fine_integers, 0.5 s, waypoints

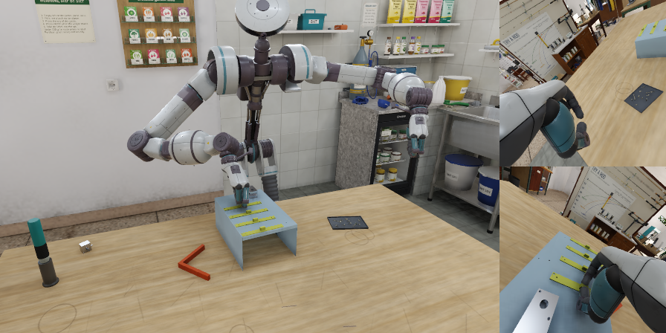R 538 -265 137, 11 0 -99, 99 -7 11, 0, tips 24 46 132, 27 70 135, 9 56 79. L 615 451 275, 0 0 -100, -87 50 0, 1, tips 24 -43 133, 27 -74 135, 9 -54 92. Base. Camera 1628 -609 752, -88 31 -37, 33 94 -1
53838,-26504,13694,22429,20877,1217,0,2427,4649,13236,2725,6969,13494,863,5630,7856,61525,45127,27470,-15728,27175,-23,88,2414,-4288,13303,2691,-7383,13528,877,-5448,9236,0,0,0

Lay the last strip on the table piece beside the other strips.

53714,-26390,13642,22428,20878,1216,45,2615,5328,12929,2819,6385,13171,865,5637,7857,61505,45117,27442,-15729,27176,-20,99,2424,-4325,13313,2615,-7365,13531,877,-5452,9251,1,-1,0
